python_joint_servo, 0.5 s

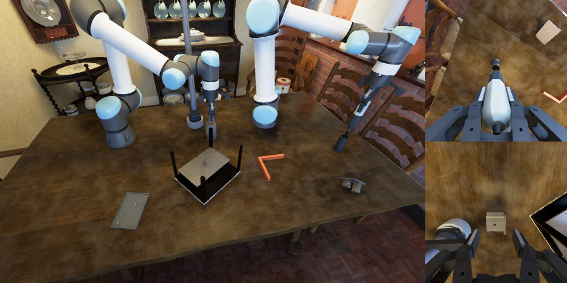R joints 64 5 115 119 90 157, 151 67 914, 0 0 -100, 100 -6 0, 58. L joints -60 -11 113 101 89 150, 378 697 1019, 1 -2 -100, 50 -87 2, 32. Camera 957 -89 1446, -74 15 -66, 20 98 0
right.servo_j([1.113, 0.083, 2.000, 2.085, 1.571, 2.742])
right.gripper.move(0.058)
left.servo_j([-1.049, -0.199, 1.975, 1.768, 1.559, 2.615])
left.gripper.move(0.032)

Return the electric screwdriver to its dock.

left.servo_j([-1.048, -0.175, 2.065, 1.884, 1.560, 2.612])
left.gripper.move(0.023)
